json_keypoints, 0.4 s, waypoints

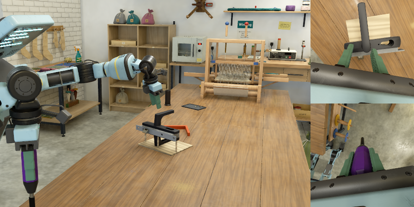R 531 -350 280, 0 0 -100, 50 -87 0, 34. L 597 596 215, 13 26 -96, 67 -74 -11, 42. Base. Camera 994 -1020 637, -23 94 -24, 97 24 1
{"right": {"points": [531.1, -350.1, 400.2, 517.5, -327.1, 280.2, 544.3, -373.6, 280.3]}, "left": {"points": [581.0, 564.4, 329.6, 617.9, 573.0, 211.6, 576.2, 618.9, 218.4]}, "base": [0.0, 0.0, 0.000]}

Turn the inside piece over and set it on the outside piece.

{"right": {"points": [531.0, -350.0, 401.3, 525.8, -341.6, 281.3, 535.8, -359.0, 281.3]}, "left": {"points": [568.7, 573.5, 338.4, 588.0, 569.2, 215.9, 574.5, 629.1, 227.7]}, "base": [0.1, 0.2, 0.000]}
